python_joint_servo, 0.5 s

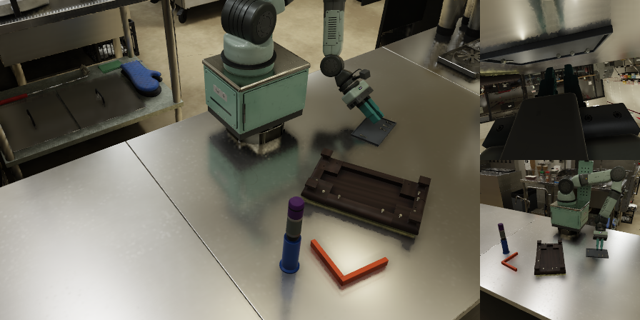R joints -105 72 -23 127 -123 42 31, 228 324 42, 81 23 -54, -27 96 0, 16. Camera 972 -709 882, -63 42 -65, 56 83 0
arm.servo_j([-1.834, 1.255, -0.406, 2.221, -2.143, 0.736, 0.548])
arm.gripper.move(0.016)

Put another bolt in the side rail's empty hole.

arm.servo_j([-1.831, 1.263, -0.402, 2.218, -2.153, 0.746, 0.552])
arm.gripper.move(0.019)
